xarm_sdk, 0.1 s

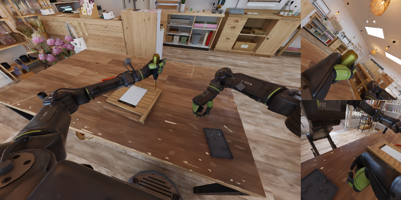R 454 -140 97, -41 -17 -90, -46 89 3, 0, tips 17 36 106, 18 57 108, 6 43 74, -10 40 66, -22 39 59. L 603 81 269, 7 -99 8, -98 -9 -19, 0, tips 36 -65 102, 20 -35 72, 5 -33 72, -9 -29 69, -21 -28 67. Base. Head 17 47. Camera 101 24 535, 65 20 -73, 29 -96 0
right.set_servo_cartesian([454.2, -139.9, 97.4, 177.8, -26.1, -151.9])
right.set_gripper_position(0)
right.move_thumb(17.2, 36.4, 106.5)
right.move_index(18.4, 57.2, 108.0)
right.move_middle(6.4, 42.8, 73.5)
right.move_ring(-9.8, 40.4, 66.1)
right.move_little(-21.7, 39.1, 59.3)
left.set_servo_cartesian([602.5, 80.5, 268.6, -65.6, -78.3, 160.4])
left.set_gripper_position(0)
left.move_thumb(36.3, -64.9, 102.4)
left.move_index(19.6, -34.9, 72.4)
left.move_middle(5.5, -33.4, 72.3)
left.move_ring(-8.9, -28.7, 69.2)
left.move_little(-20.6, -27.7, 67.5)
base.move(0.0, 0.0, 0.0)
head.move(16.8, 46.8)

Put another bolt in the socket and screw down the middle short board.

right.set_servo_cartesian([444.7, -146.0, 93.1, 179.2, -23.4, -143.5])
right.move_thumb(17.1, 36.5, 106.5)
right.move_index(18.2, 57.0, 108.0)
right.move_middle(6.3, 43.1, 73.7)
right.move_ring(-9.8, 40.4, 66.3)
right.move_little(-20.7, 39.1, 59.3)
left.set_servo_cartesian([602.4, 80.5, 269.2, -67.7, -78.4, 162.4])
left.set_gripper_position(4)
left.move_thumb(33.4, -74.5, 96.0)
left.move_index(21.1, -41.9, 52.9)
left.move_middle(5.2, -43.7, 52.6)
left.move_ring(-9.7, -41.8, 47.4)
left.move_little(-21.5, -39.7, 48.6)
base.move(0.1, -0.1, 0.0)
